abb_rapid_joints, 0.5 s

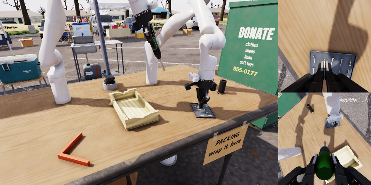R joints 55 27 20 66 -29 74 21, 421 145 363, -1 40 -92, 82 -52 -23, 33. L joints -23 49 -34 91 32 49 92, 571 343 54, 1 -3 -100, -91 42 -2, 2. Camera 1073 -218 460, -83 35 -43, 41 91 -4
T_ROB_R: MoveAbsJ [55.0,27.3,19.7,66.2,-28.7,74.1,21.0], vmax, fine, tool0;
T_ROB_R: g_MoveTo 33.0;
T_ROB_L: MoveAbsJ [-22.5,49.3,-33.7,91.5,31.5,48.6,91.7], vmax, fine, tool0;
T_ROB_L: g_MoveTo 1.9;

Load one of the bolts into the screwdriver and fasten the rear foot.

T_ROB_R: MoveAbsJ [54.9,27.3,19.6,66.2,-28.7,74.1,21.0], vmax, fine, tool0;
T_ROB_R: g_MoveTo 0.4;
T_ROB_L: MoveAbsJ [-46.3,49.4,-49.6,98.9,13.0,48.9,102.4], vmax, fine, tool0;
T_ROB_L: g_MoveTo 0.0;
